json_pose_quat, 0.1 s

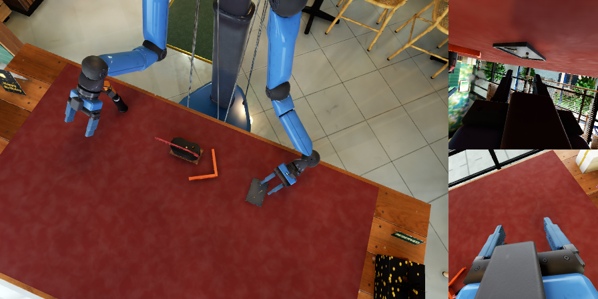R 612 -305 293, 72 -15 -67, -20 -98 0, 84. L 502 428 63, 73 -52 -45, 58 82 0, 44. Base. Camera 771 249 1154, -31 -5 -95, -37 92 7
{"right": {"position": [0.612, -0.305, 0.293], "rotation": [0.043, 0.910, -0.093, 0.402], "gripper": 0.084}, "left": {"position": [0.502, 0.428, 0.063], "rotation": [0.498, 0.258, 0.812, -0.160], "gripper": 0.044}, "base": [0.000, 0.000, 0.000]}

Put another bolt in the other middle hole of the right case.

{"left": {"position": [0.503, 0.428, 0.061], "gripper": 0.036}}
